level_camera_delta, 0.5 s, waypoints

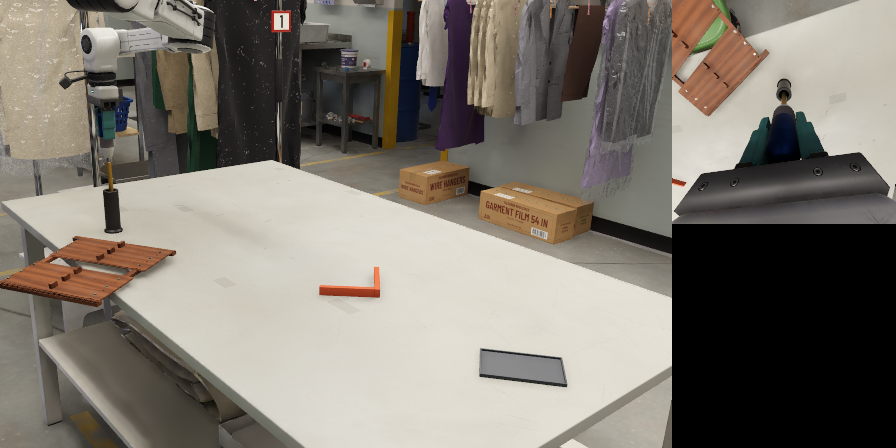R -580 380 1828, 0 100 0, -57 1 82, 34. Base. Camera 644, 1 32 95, 100 -3 0

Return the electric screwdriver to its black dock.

R500561499500500500466 B500500500
